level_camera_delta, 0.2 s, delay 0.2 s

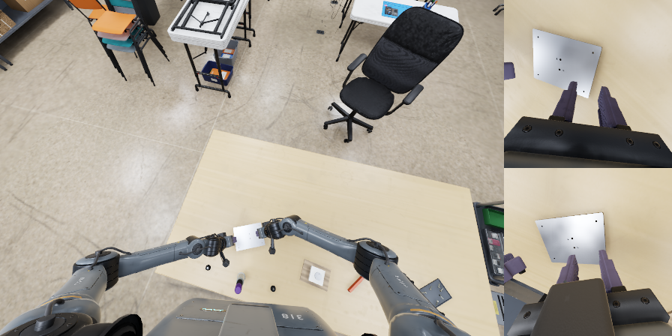R 52 989 3, -28 96 -6, 93 29 21, 36. L -113 989 -37, 29 96 7, -93 30 -22, 36. Base. Camera 1088, 0 93 36, 100 0 0

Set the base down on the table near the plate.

R502516498500501500500 L505515502500501500500 B500500500
